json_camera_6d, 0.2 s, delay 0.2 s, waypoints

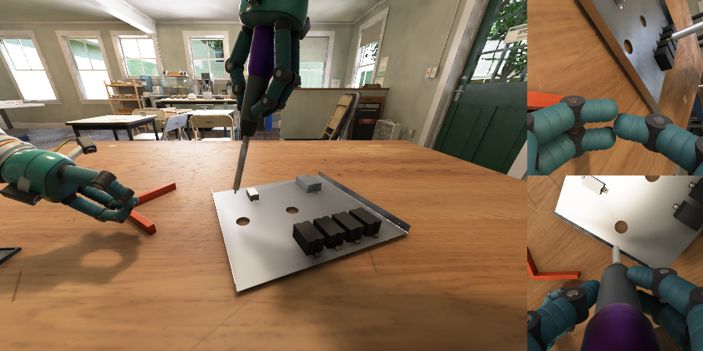R -15 -104 270, -23 90 38, 78 40 -48, 20, tips 0 -18 145, 12 17 146, -12 19 147. L -204 51 299, 84 44 31, 52 -50 -69, 0, tips 0 8 129, 12 -6 130, -12 -7 130. Base. Head 0 24. Camera 237, 0 -91 -41
{"right": {"position": [-0.015, -0.104, 0.270], "rotation": [0.587, -0.180, 0.790, 0.776, 0.403, -0.485], "gripper": 0.020, "thumb": [0.000, -0.018, 0.145], "index": [0.012, 0.017, 0.146], "middle": [-0.012, 0.019, 0.147]}, "left": {"position": [-0.204, 0.051, 0.299], "rotation": [0.153, -0.742, 0.653, 0.516, -0.504, -0.693], "gripper": 0.000, "thumb": [0.000, 0.008, 0.129], "index": [0.012, -0.006, 0.130], "middle": [-0.012, -0.007, 0.130]}, "base": [0.000, 0.000, 0.000], "head": [0.000, 0.420]}

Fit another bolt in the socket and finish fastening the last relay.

{"right": {"position": [0.085, -0.099, 0.284], "rotation": [0.846, -0.154, 0.510, 0.527, 0.380, -0.760], "gripper": 0.005, "thumb": [0.000, 0.012, 0.130], "index": [0.012, -0.007, 0.135], "middle": [-0.012, -0.010, 0.134]}, "left": {"position": [-0.284, 0.059, 0.281], "rotation": [0.091, -0.561, 0.823, 0.754, -0.501, -0.425], "gripper": 0.009, "thumb": [0.000, 0.014, 0.129], "index": [0.012, -0.013, 0.130], "middle": [-0.012, -0.013, 0.130]}, "base": [0.000, 0.000, 0.000], "head": [0.000, 0.422]}
